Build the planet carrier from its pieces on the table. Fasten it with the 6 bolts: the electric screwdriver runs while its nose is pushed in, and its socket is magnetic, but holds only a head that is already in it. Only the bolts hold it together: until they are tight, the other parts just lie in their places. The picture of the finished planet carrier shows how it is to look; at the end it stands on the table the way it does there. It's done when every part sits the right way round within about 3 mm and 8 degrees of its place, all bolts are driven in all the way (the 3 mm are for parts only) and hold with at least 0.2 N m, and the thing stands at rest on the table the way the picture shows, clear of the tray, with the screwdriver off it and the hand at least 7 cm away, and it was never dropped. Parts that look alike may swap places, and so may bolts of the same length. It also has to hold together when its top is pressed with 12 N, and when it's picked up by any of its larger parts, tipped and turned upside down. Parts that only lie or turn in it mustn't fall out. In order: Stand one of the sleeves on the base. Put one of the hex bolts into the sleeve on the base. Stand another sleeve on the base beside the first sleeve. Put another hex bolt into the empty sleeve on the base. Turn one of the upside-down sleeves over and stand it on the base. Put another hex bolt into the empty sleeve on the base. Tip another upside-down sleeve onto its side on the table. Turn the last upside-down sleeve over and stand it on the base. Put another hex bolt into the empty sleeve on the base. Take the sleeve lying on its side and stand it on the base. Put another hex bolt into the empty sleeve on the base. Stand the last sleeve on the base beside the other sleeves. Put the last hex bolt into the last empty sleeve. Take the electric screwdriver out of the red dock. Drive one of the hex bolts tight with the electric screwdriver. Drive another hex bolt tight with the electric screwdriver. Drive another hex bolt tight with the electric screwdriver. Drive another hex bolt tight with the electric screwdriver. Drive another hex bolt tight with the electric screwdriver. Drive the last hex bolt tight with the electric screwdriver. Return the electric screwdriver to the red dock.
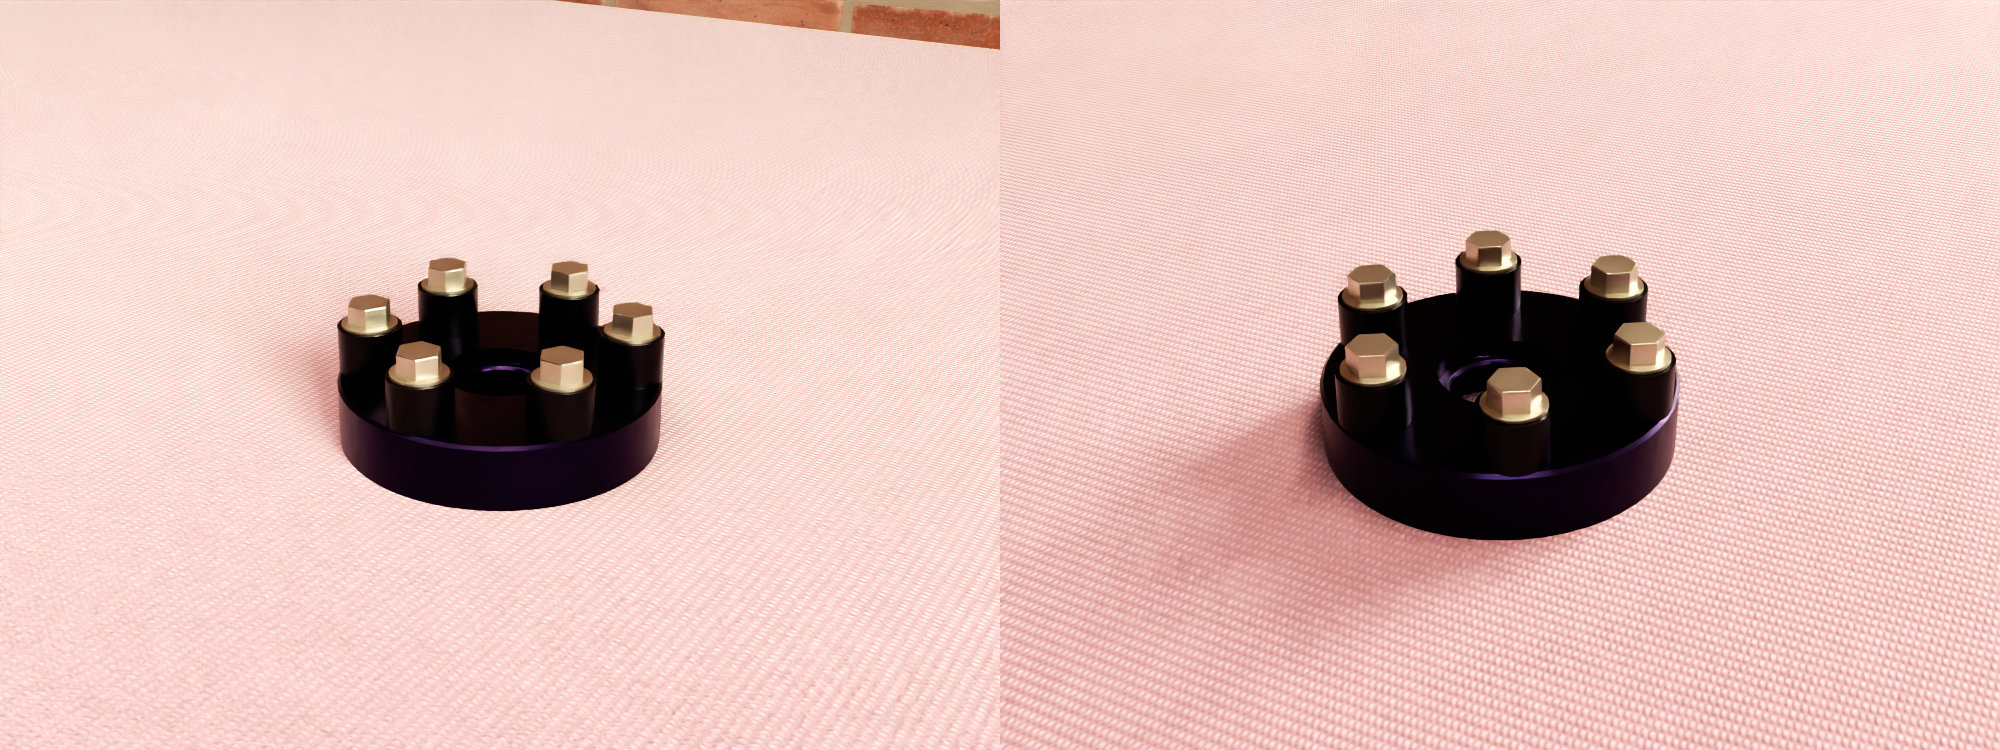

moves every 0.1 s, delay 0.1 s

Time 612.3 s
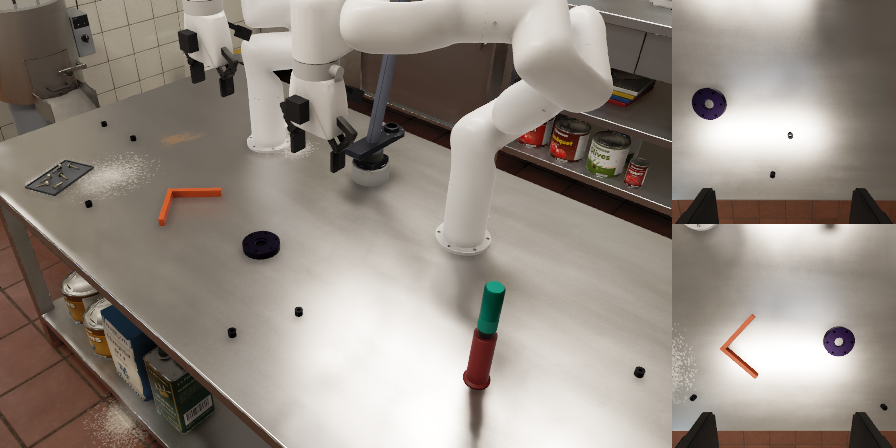C537 R440631552500600500574500433089e447573659 L498635487500600500574500433089e603586495

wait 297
R499500501500501500500 L500503499500500500496
R496501502500503500500 L499510497500498500500
R493502503499507501500 L498520494500496500488
R490504504499510501500 L495529491500495500500
R489504505499512501496 L493536488500494500488
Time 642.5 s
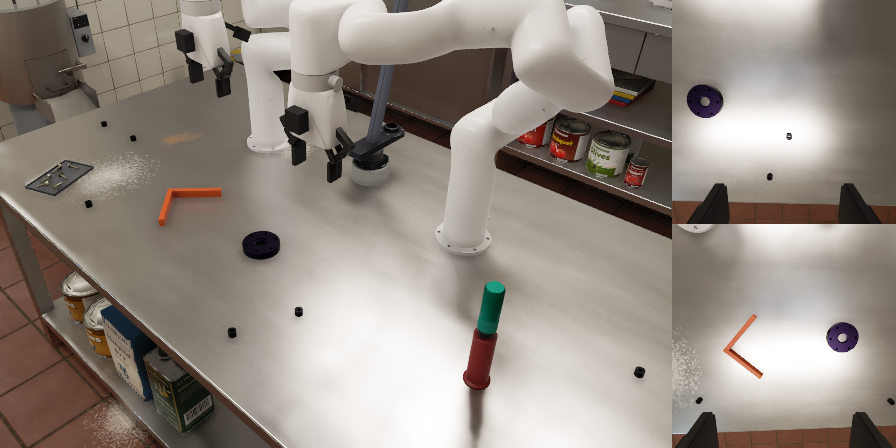C537 R438631553499600499570500428089e447573660 L497640485500600500577500436077e603586495

R486505506499515502500 L492546486500492500500e493499498
R485505507498517502494 L491552485500491501483
R484507508499518502500 L490554485500491501500
R482507509499519503500 L489554485499491501485
R483506509499519503500 L489553486499491501500e476496496
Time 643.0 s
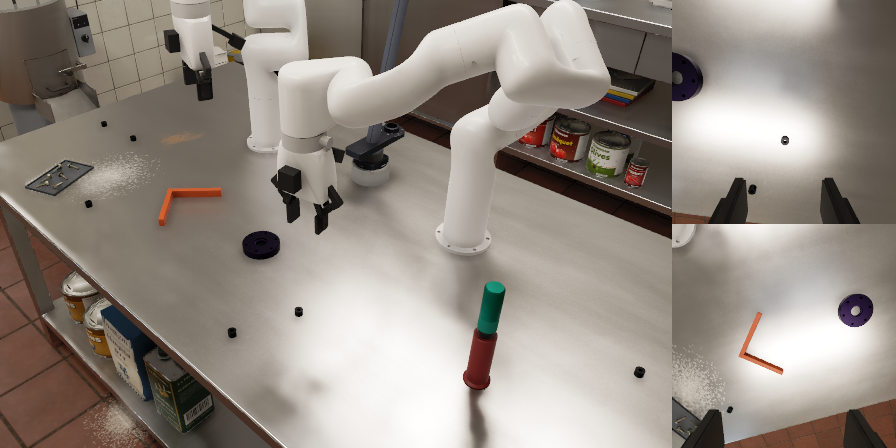C537 R431634556496600498546500411083e448574663 L493665478501600501585500448053e597584495

R484505509499518503495 L491551488500491501487
R482506509499519503500 L494551489500492501500
R483507508500518503500 L495544490499494502492
R481506508500519502500 L495538491499495501500
R482506508500519503496 L495529493499496501500
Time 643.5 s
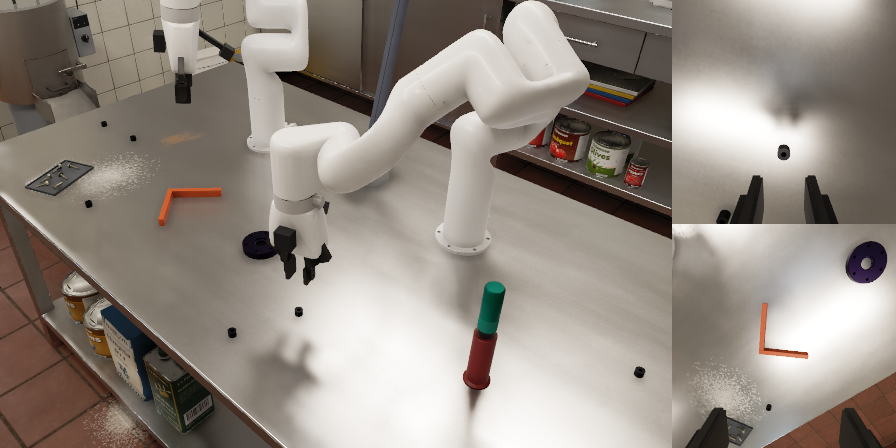C537 R422637561490600499514500401078e451575666 L489690471501600501592500460031e584584491

R482506508500519503500 L497519495
R483505508500519503500 L499512497
R482506508500519503500 L499506499
R482506509500519503495 L499502500500500501503
R484507509501518503500
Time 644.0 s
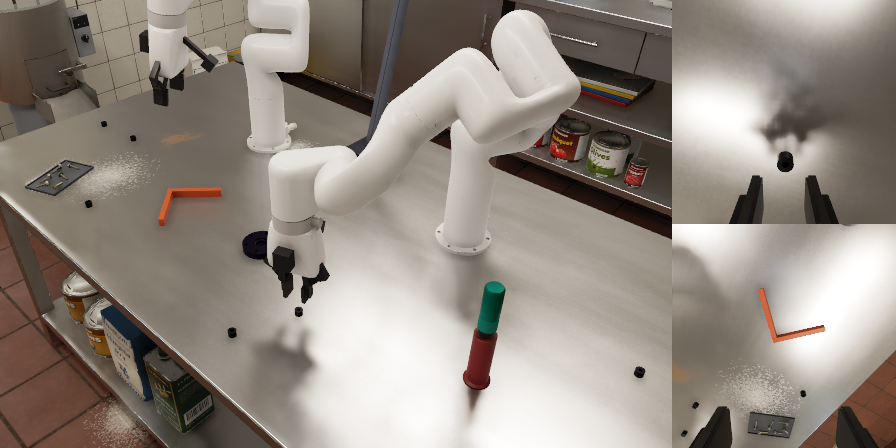C537 R412640565486599503479500402072e453574665 L488698470500600500592500462031e580587487

R484507509501519503500
R484508509501519502500 L500500500500500500495
R482507509501519502496
R483506508502519502500
R483507508502519503500 L500500500500500500506
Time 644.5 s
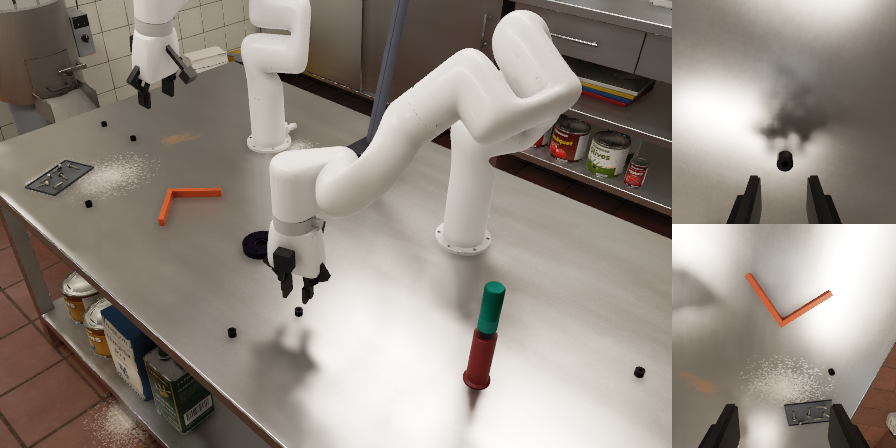C537 R403644569484598510447500415065e455573662 L488698470500600500593500462032e580587487

R483507508502519503500
R483508508502519502495
R484508508502519502500
R483508509502519502500
R483508508502518502500
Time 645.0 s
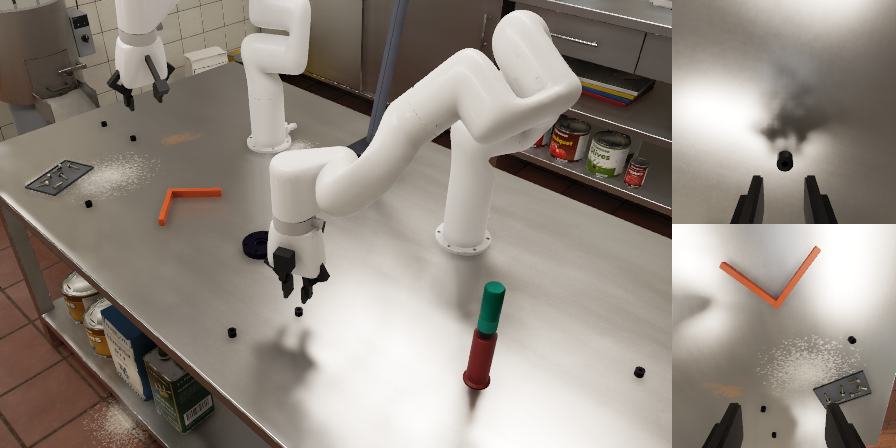C537 R395648573485597519421500438060e455572655 L488698470500600500593500462030e580587487

R483508508502519501496
R483508508502519501500
R482507509503519501500
R483509510503519501500
R484509510503518501495
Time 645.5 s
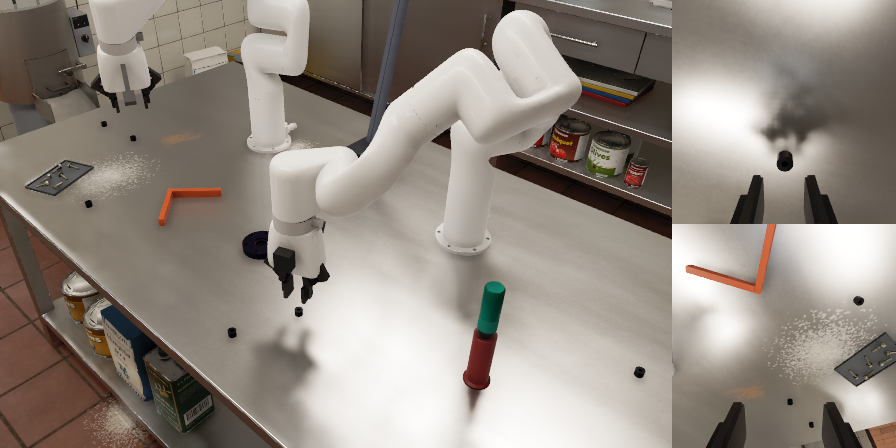C537 R385652578491596528405501469056e452571646 L488698470500600500593500462030e580587487

R483509509503518501500
R482510509503519500500
R483510509502519500500
R483510509502519500496
R484509507502519500500
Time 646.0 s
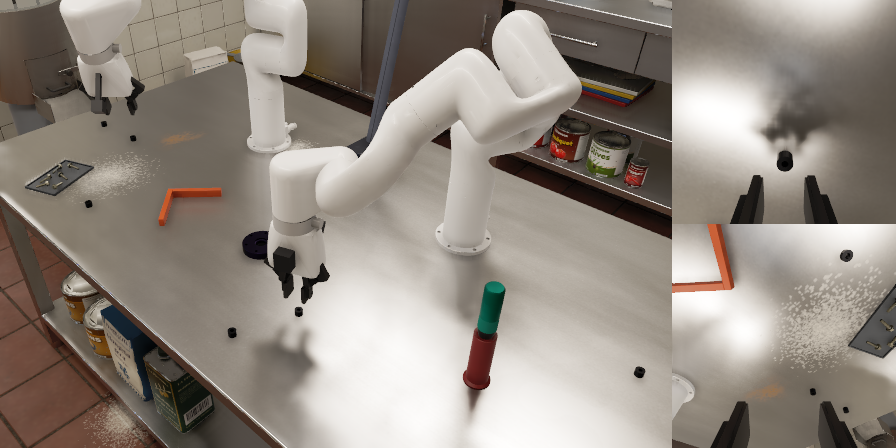C537 R377657582501594533400500502049e448572637 L488698470500600500593500462030e580587487

R483510508503519500500
R484510507503518500500
R484510507503518499495
R483509508502519499500
R482509508502519499500
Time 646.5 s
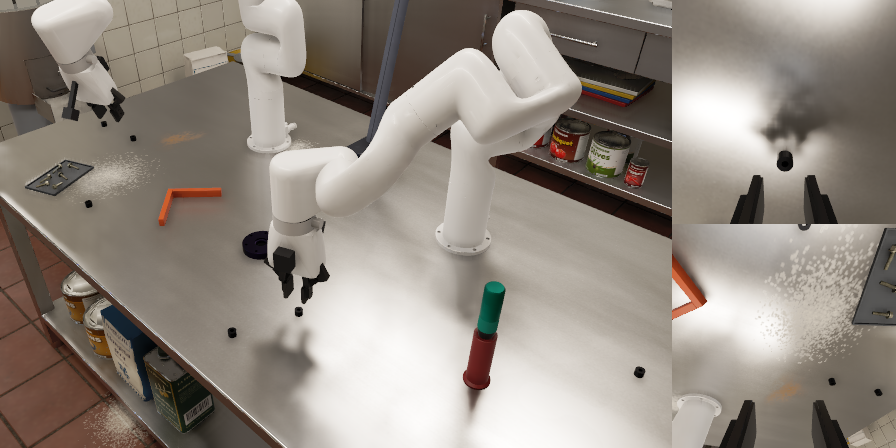C537 R368662586514592536407500535042e441574627 L488698470500600500593500462030e580587487

R482510508502519499500
R483512508502519498496
R484512508502519498500
R484511509502519498500
R485510508502519498500
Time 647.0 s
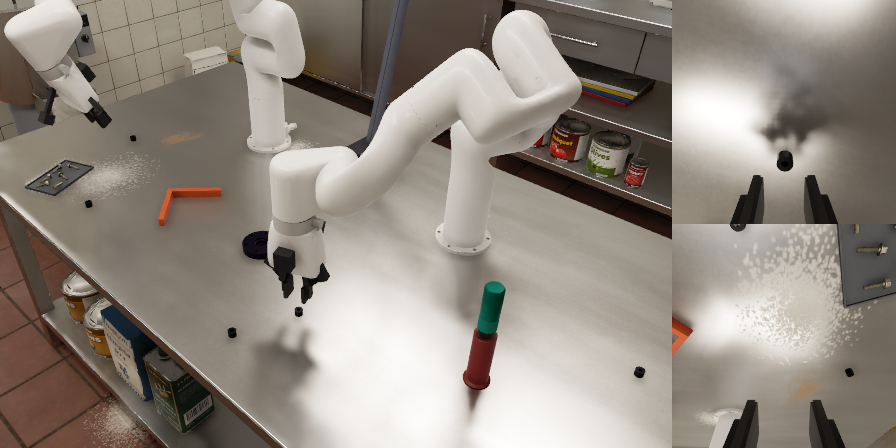C537 R359668590528590532424500565038e432579618 L488698470500600500593500462030e580587487

R485512508502519498495e482514486
R484514509502520498500
R484514507501519498500
R483514509501519498500
R483515509501519498496
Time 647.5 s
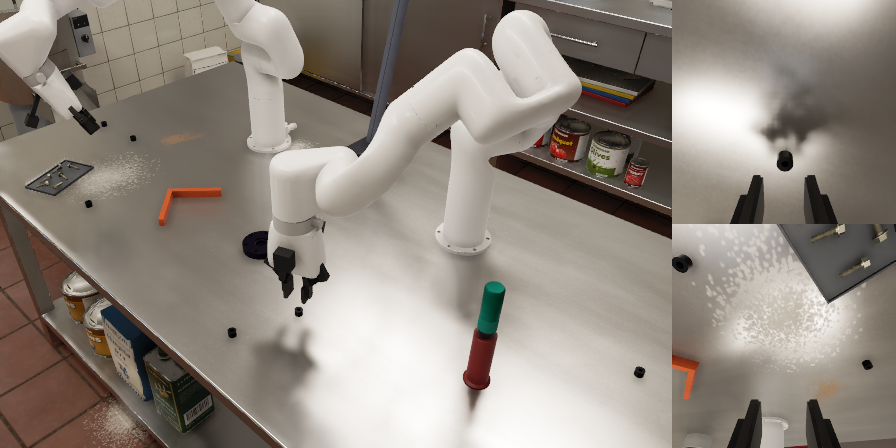C537 R351674594541588523451500587033e422586612 L488698470500600500593500462030e580587487

R483514507500519497500
R483515508500519497500
R483515508500519497500
R482515508500519498496
R483515508500519497500
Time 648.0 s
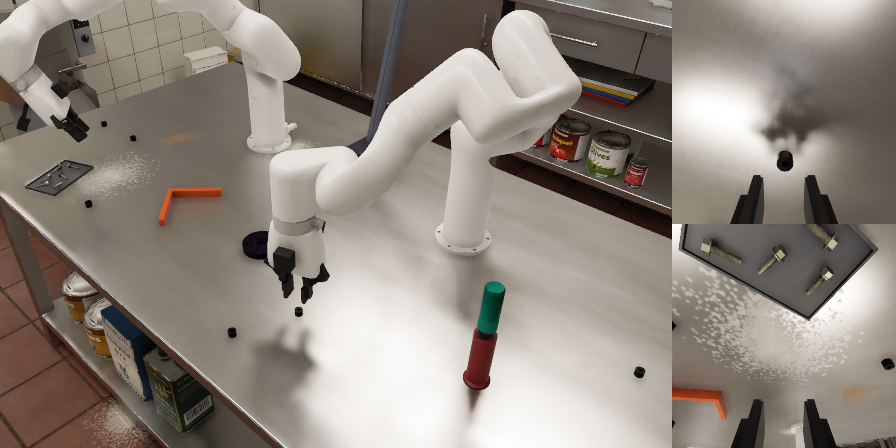C537 R342682598551586509483500599027e410596611 L488698470500600500593500462030e580587487

R482515507500519498500
R482516506500519497500
R482516506499519498495
R483515506499518498500
R484515506499516498500
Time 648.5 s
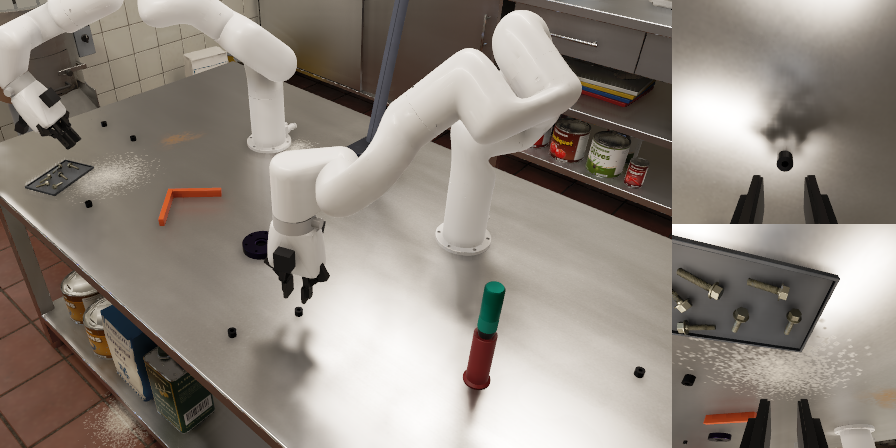C537 R332690601554584491517500599020e399606614 L488698470500600500593500462030e580587487

R488515505499513498500
R490514504499510499500
R494512503499507500500
R498509501499504500500
hold
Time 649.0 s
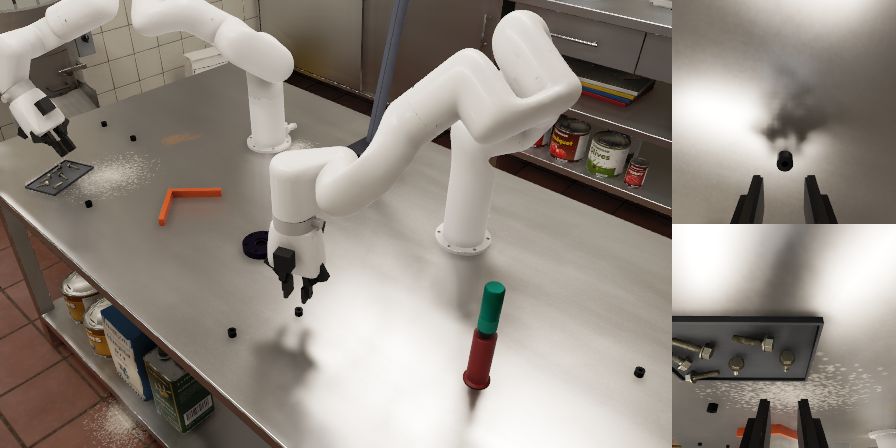C537 R327697603554582479536500593020e393612618 L488698470500600500593500462030e580587487

hold
hold
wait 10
L500502500
L500509501
L500515501
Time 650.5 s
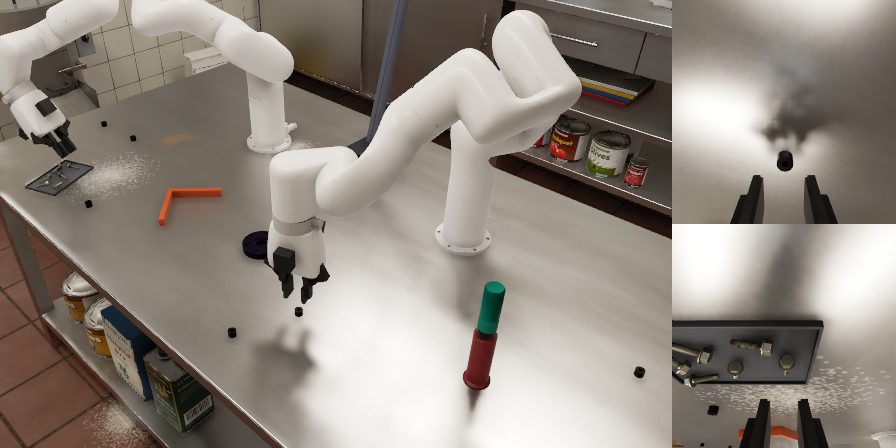C537 R327697603553582479536500593020e393612618 L488698470500600500593500462030e580587487

L501518501
L500516500
L501515500
L501512500
L501509500
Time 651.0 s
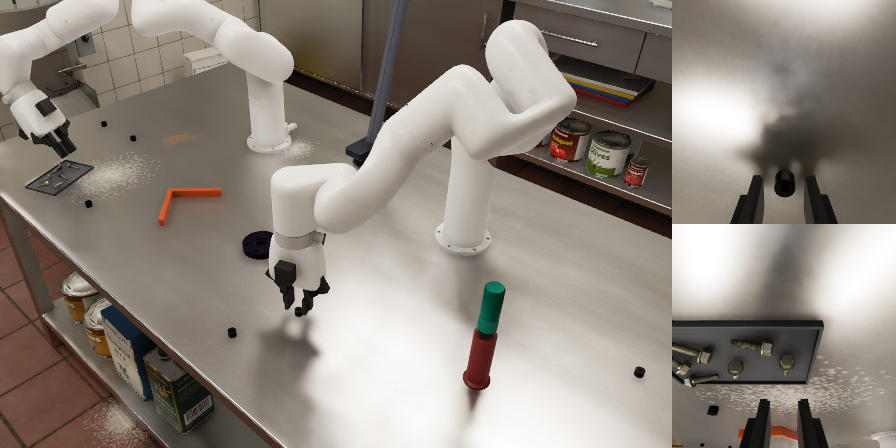C537 R327697603553582479536500593020e393612618 L488706470500600500593500462030e577590483

L500507500
L500504500
hold
L500499500500500500478
L500500500
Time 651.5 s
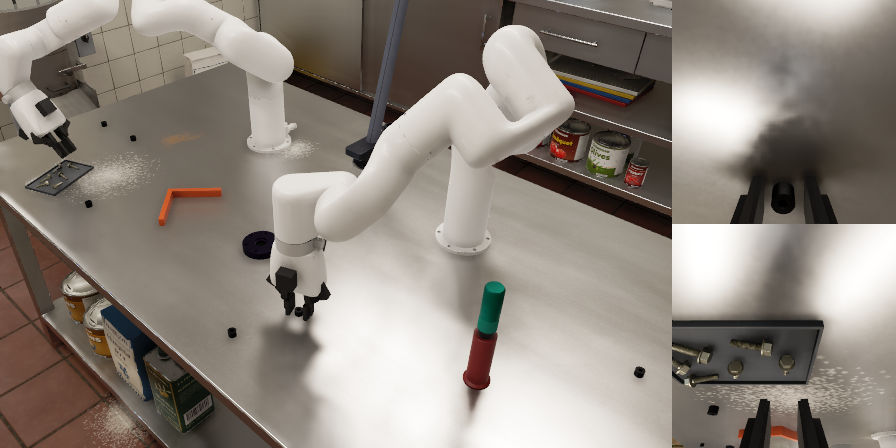C537 R327697603553582479536500593020e393612618 L489709470500600500593500462030e576591482

hold
hold
hold
hold
hold
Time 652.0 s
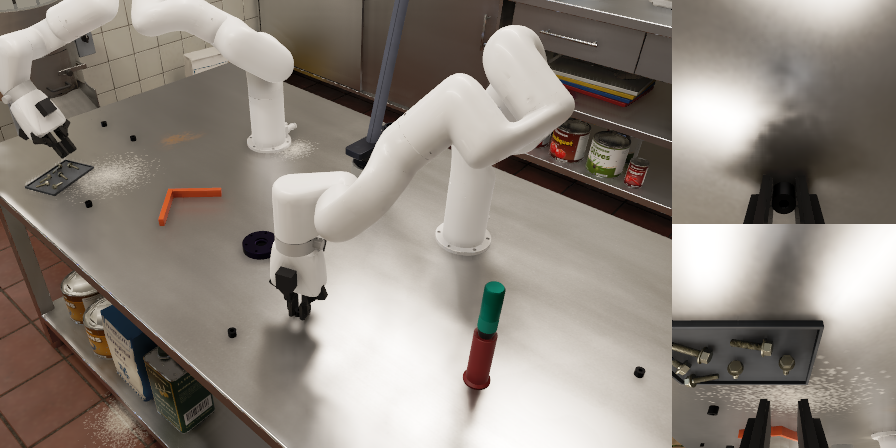C537 R327697603553582479536500593020e393612618 L489709470500600500593500462016e576591482

hold
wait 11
L500499500
L499492500
L499484501
L496476505
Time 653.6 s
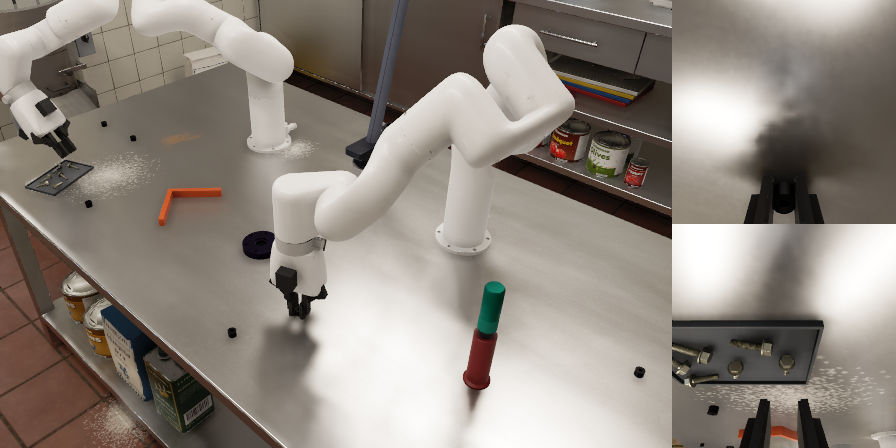C537 R327697603553582479536500593020e393612618 L489708470500600500593500462016e577591482

L495471512
L490469526e501485519
L487473539
L485481546
L484487547
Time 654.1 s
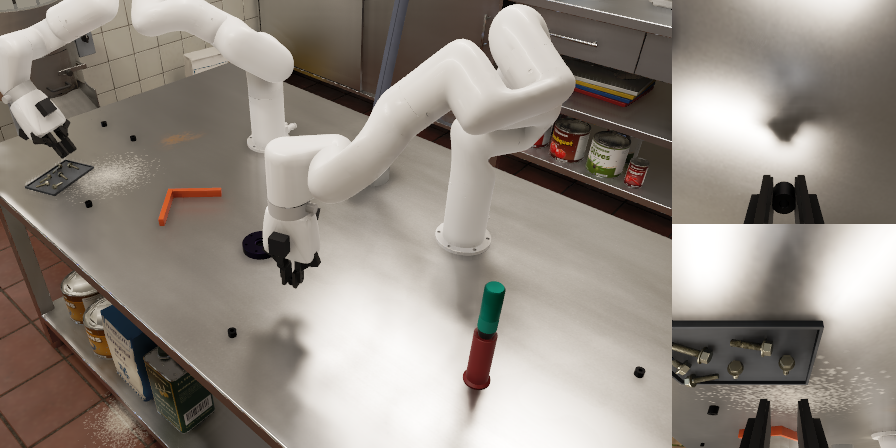C537 R327697603553582479536500593020e393612618 L484694480500600500593500462016e578584490

L484494548
L483498550
L483503547
L482507545
L485511534
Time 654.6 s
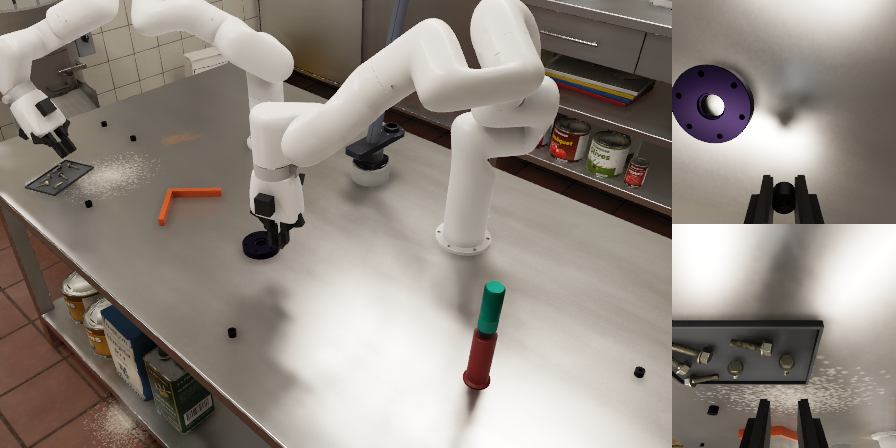C537 R327697603553582479536500593020e393612618 L475691505500600500593500462016e569582494

L489514524
L493514512
L497513506
L499507501
hold
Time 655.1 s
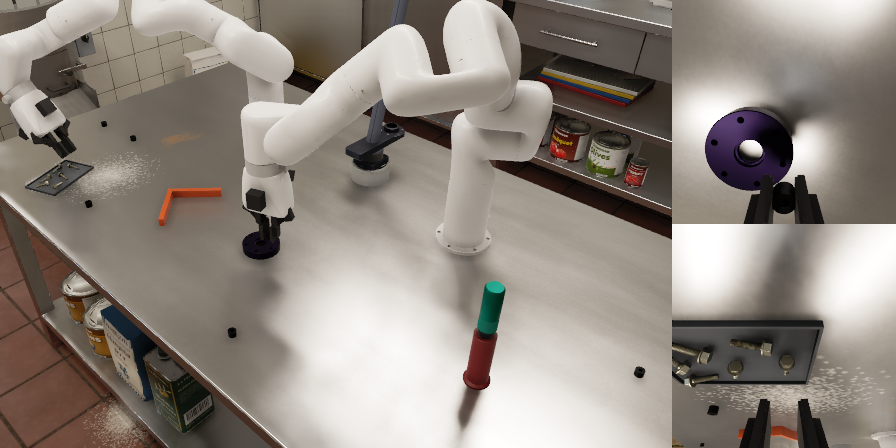C537 R327697603553582479536500593020e393612618 L470697516500600500593500462016e559584494

hold
L500500500
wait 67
R500504500 L500503500
R500510501 L500508501
R501515501500501500500 L501512501
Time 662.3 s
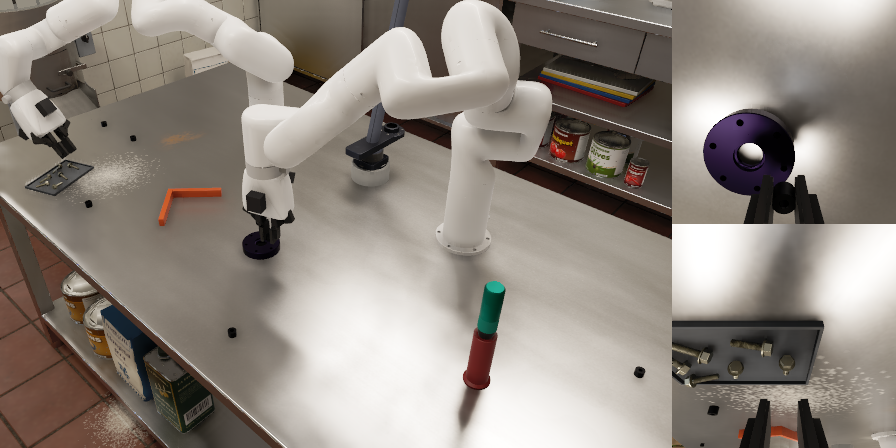C537 R327698603553582479536500593020e393612618 L470699516500600500593500462016e559585494

R501515501 L500512501e493502501
R500512500500501500500 L500510501
R500510499 L500508501
R500507500 L501506500500500500514
R500506500 L501503500500500500508
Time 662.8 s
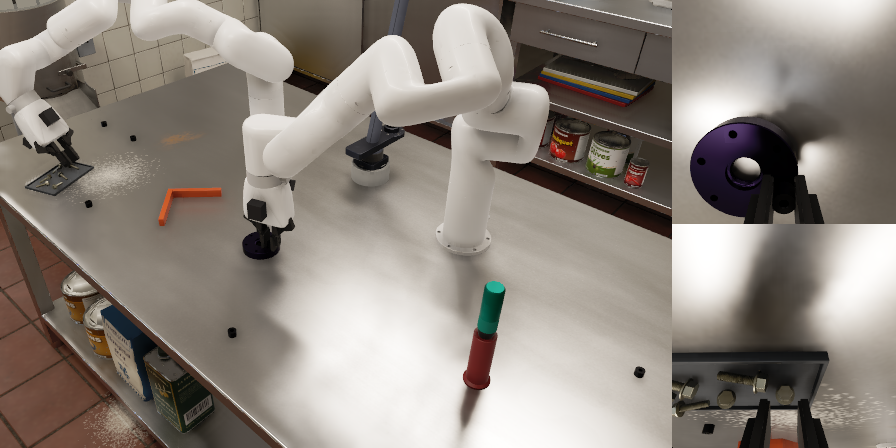C537 R327705603553582478537500593020e392615618 L470704516500600500593500462016e556586493

R501505501
hold
hold
hold
R500500500500500500480
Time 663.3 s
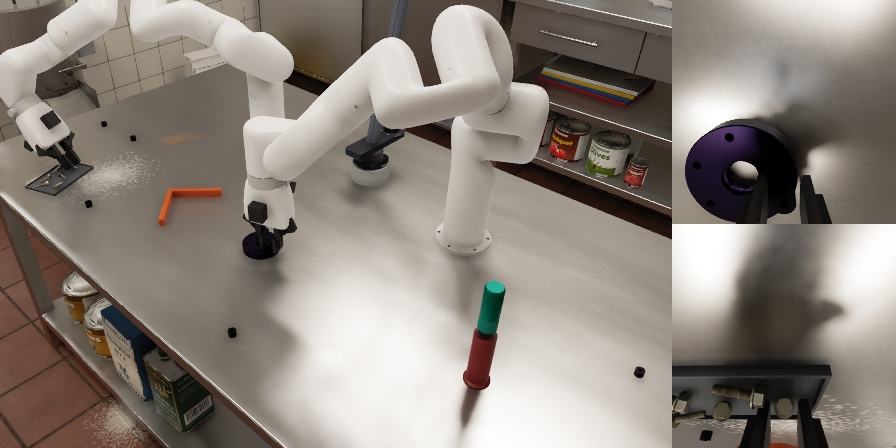C537 R327706604553582478537500593020e392615618 L470705516500600500593500462024e555587493

hold
hold
hold
hold
hold
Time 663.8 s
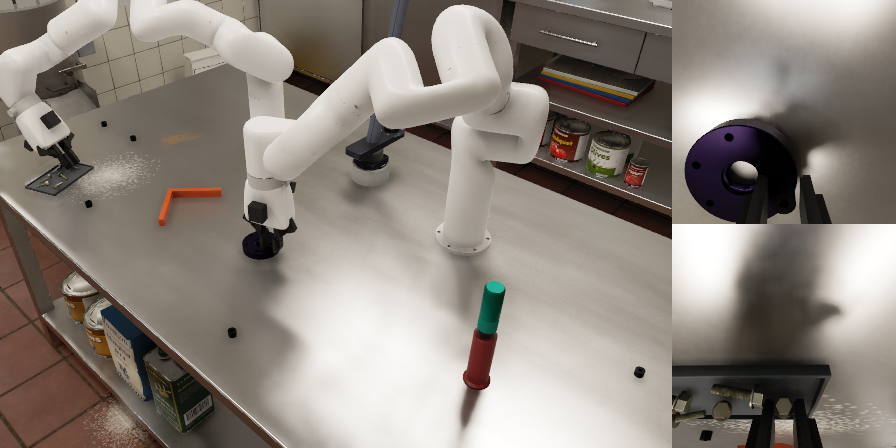C537 R327706604553582478537500593013e392615618 L470705516500600500593500462024e555587493

hold
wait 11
R500499500
R500493500 L500494500
R500485500 L500485501
R504476497501499502500 L501476499500499500500
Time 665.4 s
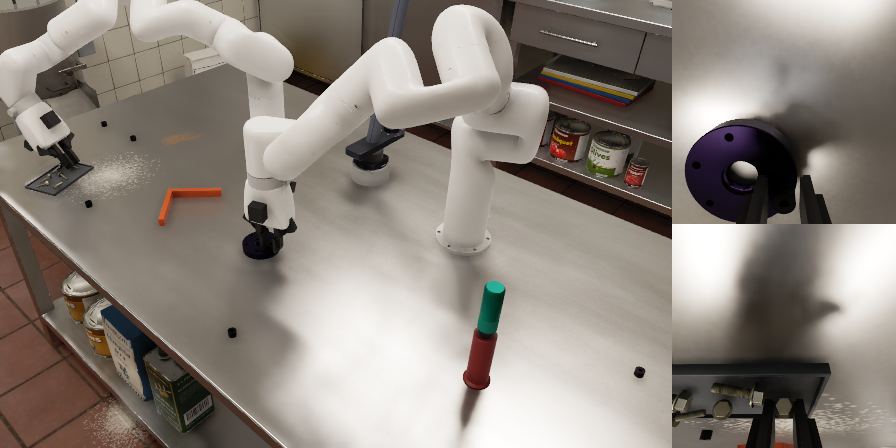C537 R328705603553582478537500593013e392614618 L470703516500600500593500462024e557585494

R511471492502497503500e518476489 L504472496500498500500
R524470484503493506500 L511470486500496500500
R535474481504491509500 L520472476500494499500
R544480478504489511500 L529477465500491499500
R547485477504488512500 L533481461500490499500
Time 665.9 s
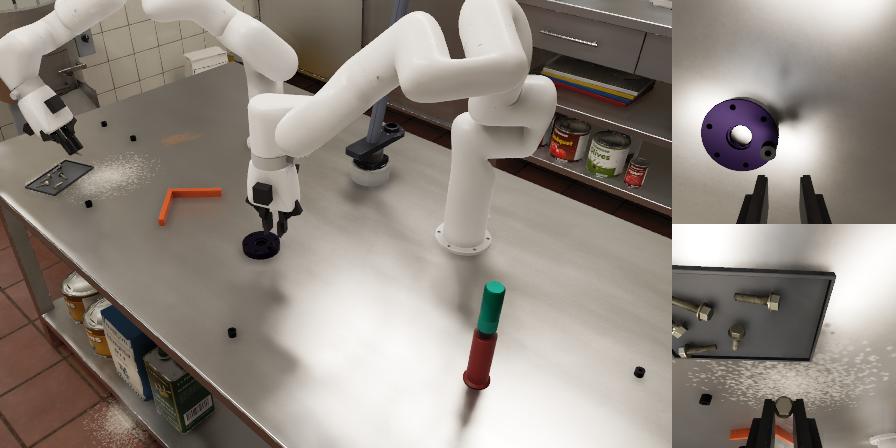C537 R336692598548587485530500595013e405599613 L475690511499600500595501467024e568580498

R548490477503488512500 L536485459500489499500
R547492476503488513500 L537486458501489499500
R548492475503487514500 L540490456501489499500e547511493
R549492473502487514500 L539493455500489499500
R549493473501488514500 L539497455500489499500
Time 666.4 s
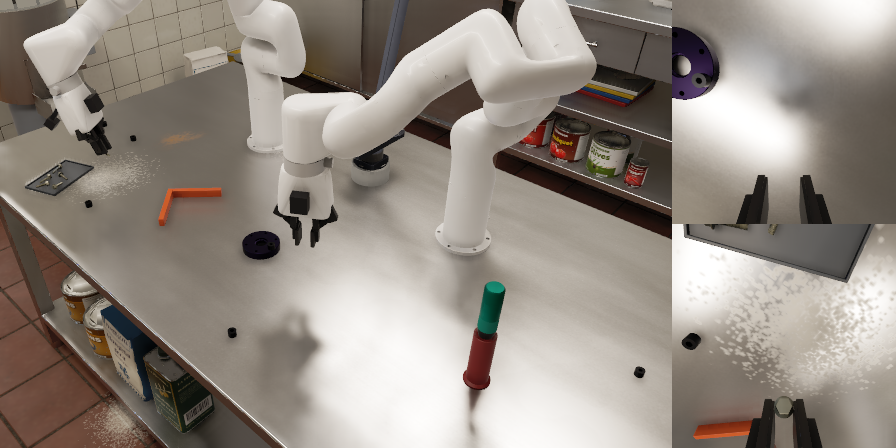C537 R361686587529596497509500600013e433579619 L493682490499600500599501486024e593582497

R548493473500488513500 L539499455500489499500e534510505
R551494472500487513500 L539501456500488499500
R551495472499488514500 L534501462500489500500
R551498473498488513500 L529503469500491500500
R549498474498488513500 L524504473499493499500
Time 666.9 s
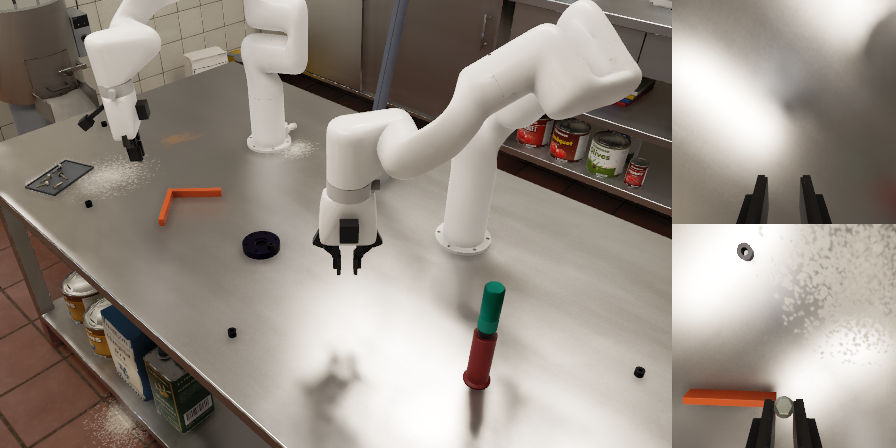C537 R387683573505600501487500599013e448571641 L513681469499600500600501506024e610586500

R549499474497488513500 L517504481499496499500
R550498471496487513500 L513503486500497500500e506503501
R547500471496488512500 L506502494500498500500
R547501470496488512500 L502500497
R548504472495488512500
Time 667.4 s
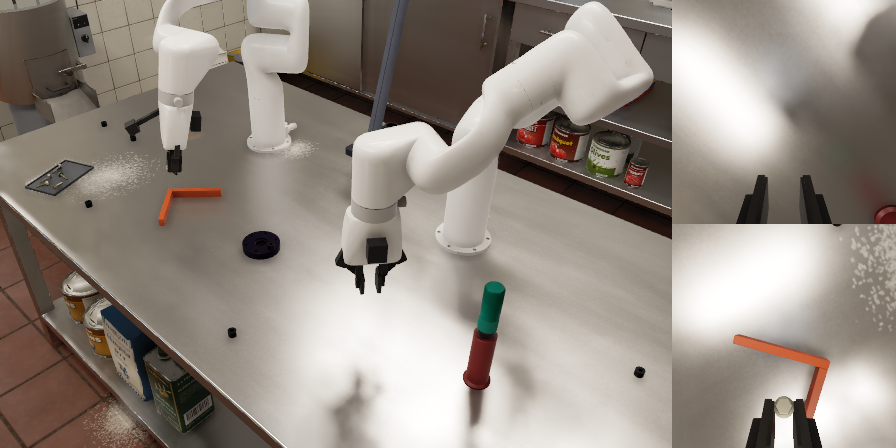C537 R412682559482598493465500594013e453571650 L522683460500600500599500514024e614588502

R547505472494488512500
R549506472493487512500
R551508472493487511500
R550507472493488511500
R550506471493488511500
